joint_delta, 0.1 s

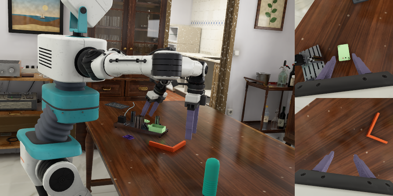R joints 124 77 -127 112 -85 83 87, 391 -399 908, 0 0 -100, 82 57 0, 78. L joints 88 -3 -123 36 -80 90 142, 574 169 813, -11 43 -90, 97 24 0, 65. Torso joints 337. Base. Camera -438 -1248 1292, 57 80 -21, 82 -57 7

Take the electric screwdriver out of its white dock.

L500497501494501503497500 B500500500
